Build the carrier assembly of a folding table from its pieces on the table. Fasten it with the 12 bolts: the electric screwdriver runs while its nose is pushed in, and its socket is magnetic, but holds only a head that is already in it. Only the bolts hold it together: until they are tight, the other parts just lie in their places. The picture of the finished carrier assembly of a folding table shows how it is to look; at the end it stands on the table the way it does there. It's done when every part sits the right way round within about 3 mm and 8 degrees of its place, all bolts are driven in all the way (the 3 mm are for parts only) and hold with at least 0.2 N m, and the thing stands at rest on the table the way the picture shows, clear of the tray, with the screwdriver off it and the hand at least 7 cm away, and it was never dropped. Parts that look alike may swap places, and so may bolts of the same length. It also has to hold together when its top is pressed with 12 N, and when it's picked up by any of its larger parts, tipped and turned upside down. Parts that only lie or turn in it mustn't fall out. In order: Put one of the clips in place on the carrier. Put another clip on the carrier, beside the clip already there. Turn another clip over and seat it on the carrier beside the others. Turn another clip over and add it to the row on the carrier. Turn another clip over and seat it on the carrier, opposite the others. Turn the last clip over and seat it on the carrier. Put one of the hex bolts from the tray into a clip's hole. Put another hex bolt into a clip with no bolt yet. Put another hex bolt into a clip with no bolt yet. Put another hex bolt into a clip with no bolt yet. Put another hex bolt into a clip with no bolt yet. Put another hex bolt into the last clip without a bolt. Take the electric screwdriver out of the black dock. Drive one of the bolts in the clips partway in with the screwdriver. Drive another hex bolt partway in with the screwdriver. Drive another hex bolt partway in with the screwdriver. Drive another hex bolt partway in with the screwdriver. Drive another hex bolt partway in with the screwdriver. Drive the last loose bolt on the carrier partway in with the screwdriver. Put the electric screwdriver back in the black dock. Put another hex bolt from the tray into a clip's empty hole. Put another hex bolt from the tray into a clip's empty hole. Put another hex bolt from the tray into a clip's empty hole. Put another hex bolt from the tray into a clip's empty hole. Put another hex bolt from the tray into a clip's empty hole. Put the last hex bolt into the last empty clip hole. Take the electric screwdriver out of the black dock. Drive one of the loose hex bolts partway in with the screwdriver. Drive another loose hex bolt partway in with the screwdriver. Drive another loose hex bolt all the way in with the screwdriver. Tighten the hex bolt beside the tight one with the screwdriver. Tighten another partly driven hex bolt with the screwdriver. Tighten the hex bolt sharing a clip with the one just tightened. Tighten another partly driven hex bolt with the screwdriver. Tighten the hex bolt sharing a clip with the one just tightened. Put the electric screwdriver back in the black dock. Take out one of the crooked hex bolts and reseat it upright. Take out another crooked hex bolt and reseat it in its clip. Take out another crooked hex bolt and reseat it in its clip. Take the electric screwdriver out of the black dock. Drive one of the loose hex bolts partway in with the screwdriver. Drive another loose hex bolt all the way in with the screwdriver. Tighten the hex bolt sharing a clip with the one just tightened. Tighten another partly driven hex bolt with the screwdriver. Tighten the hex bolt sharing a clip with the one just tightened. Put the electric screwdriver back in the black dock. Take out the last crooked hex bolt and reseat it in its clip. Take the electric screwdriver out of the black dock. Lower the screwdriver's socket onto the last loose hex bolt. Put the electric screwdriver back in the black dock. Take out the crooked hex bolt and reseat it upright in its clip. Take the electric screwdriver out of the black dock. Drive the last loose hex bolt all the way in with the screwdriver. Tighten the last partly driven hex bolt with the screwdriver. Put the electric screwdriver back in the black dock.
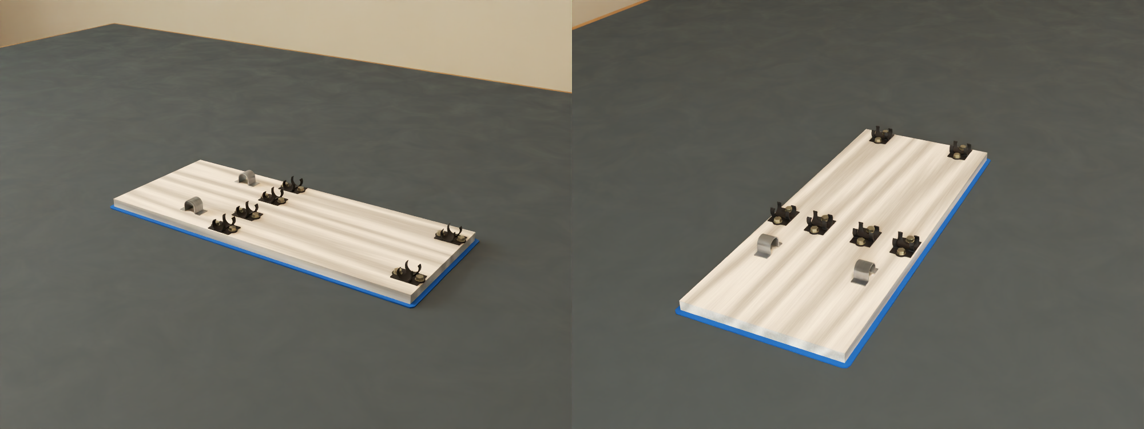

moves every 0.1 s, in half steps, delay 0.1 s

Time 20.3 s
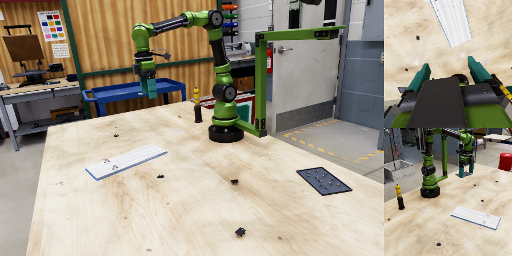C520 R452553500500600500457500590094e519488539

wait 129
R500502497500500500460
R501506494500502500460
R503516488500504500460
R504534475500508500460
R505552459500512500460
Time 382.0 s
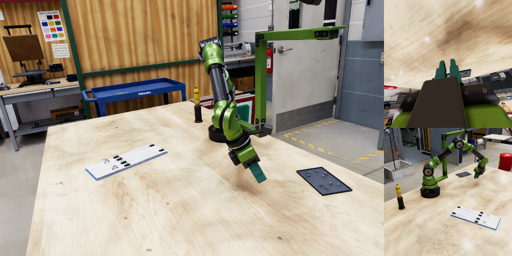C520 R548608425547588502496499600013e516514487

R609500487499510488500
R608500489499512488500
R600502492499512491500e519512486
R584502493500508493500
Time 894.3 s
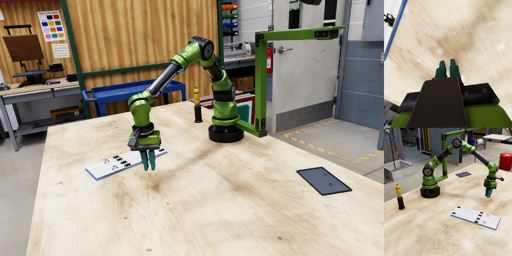C520 R458606448499600508599500510013e507512492

R592502446503436500500
R594502449501436502500
R595502451500436500500
R594502456502436499500
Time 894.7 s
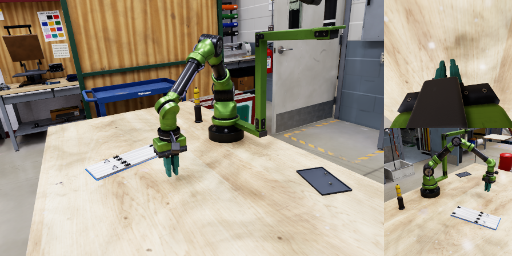C520 R478607437494600508583500555013e515510491

R594504459502436499500e523496498
R596506462500436500500e514496502
R597504467501436502500e510496503
R598502471501436502500e508498501
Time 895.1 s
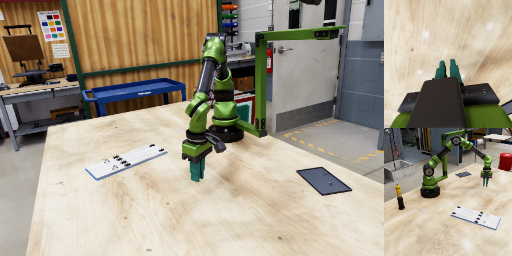C520 R499608429491599505548500588013e519510491

R600502475500436500500e504500499
R600502477500436500500e506502498
R599504480500436500500e505504494
R602504483500436500500
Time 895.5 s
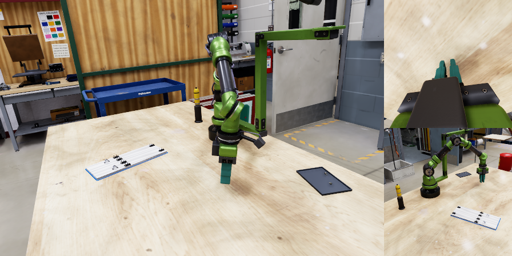C520 R520608424489599501502500600013e521510490

R601504486500436500500e510510490
R602504488498436501500e503514488
R600502492498436501500e504516485
R603502495500436500500e507518483
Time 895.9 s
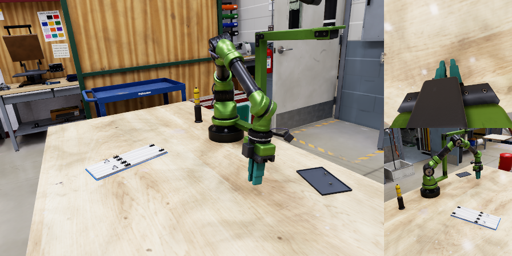C520 R542609422489599495455500589013e523513487

R604502497500436500500e508524480
R602504498500436500500e506530474
R603504499500436500500e505538469
R603504499498436501500e512540469
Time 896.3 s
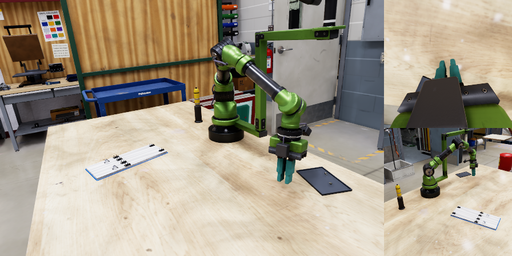C520 R564610421492599490419500558013e524519482

R603504499498436501500e518544470
R602502501499436498500e521550468
R599502500499438498500e522554469
R587504501499446498500e526550474
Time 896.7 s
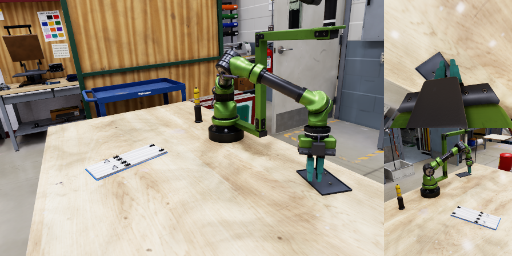C520 R586610421498599487401500515013e529529475

R568504502500458500500e526542481
R543508501500474500500
R522516499500486500500e506526491
R507518500
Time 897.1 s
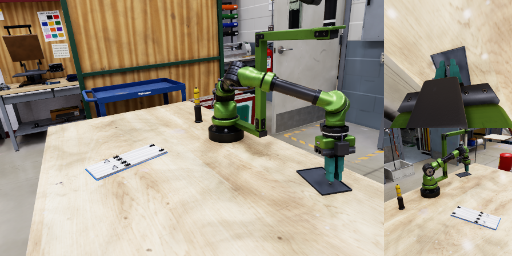C520 R596612422501599487400500492013e533537472

R501514502e493518493
R500508500
hold
hold
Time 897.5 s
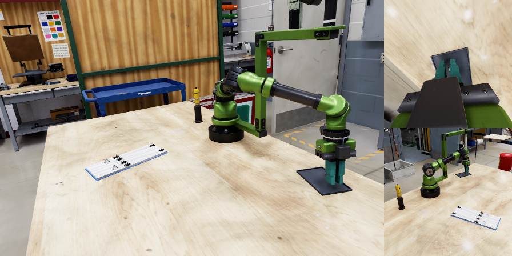C520 R596614422501599487400500492013e533539471

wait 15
R500500500497500500500
R500500500496500501500
R501498502490500500500
R501500504482500498500
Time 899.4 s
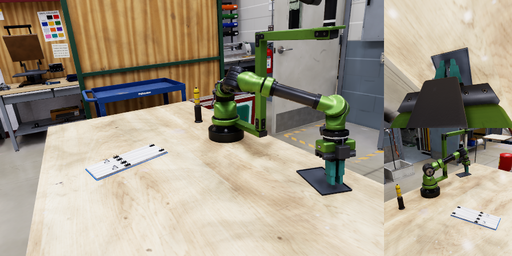C520 R596614422501599485400500492013e532539471

R501500504476500498500
R499500506470500497500
R499500506472500498500
R501500504479500498500
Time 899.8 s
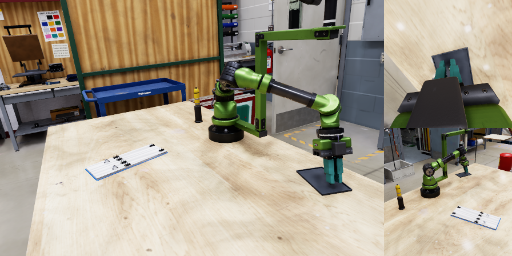C520 R596614423503594466400500492013e528533473

R501502502486500498500
R498506501
R498508501
R500510500
